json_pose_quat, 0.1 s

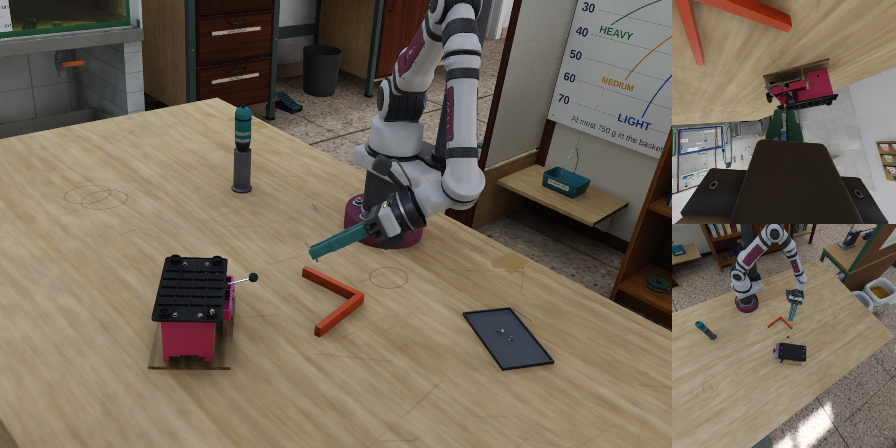R 342 154 148, 58 -59 -56, 79 57 22, 6. Camera 973 785 699, -63 -60 -49, -72 68 9
{"arm": {"position": [0.342, 0.154, 0.148], "rotation": [0.455, 0.447, 0.761, -0.121], "gripper": 0.006}}

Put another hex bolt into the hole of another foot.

{"arm": {"position": [0.376, 0.114, 0.153], "rotation": [0.514, 0.365, 0.764, -0.138], "gripper": 0.000}}
